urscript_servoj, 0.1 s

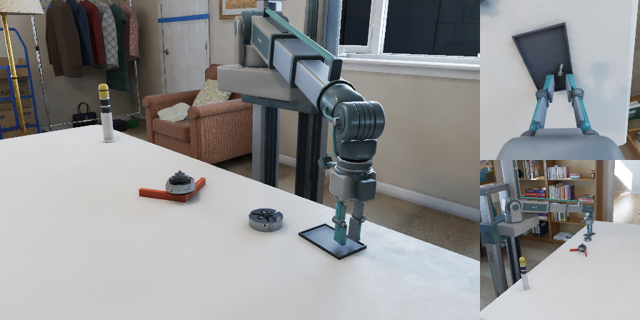R joints -56 78 160 160 0 -78 167, 471 633 26, 0 0 -100, -94 35 0, 21. Torso joints 688. Base. Camera 1104 983 405, -66 -68 -31, -72 69 0
servoj([-0.9852, 1.3574, 0.160, 0.160, 0.0017, -1.3589, 2.9106])
rq_move(199)
set_torso([0.688])
set_base([0.000, 0.000, 0.0000])

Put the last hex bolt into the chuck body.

servoj([-0.9861, 1.3530, 0.160, 0.160, 0.0017, -1.3535, 2.9119])
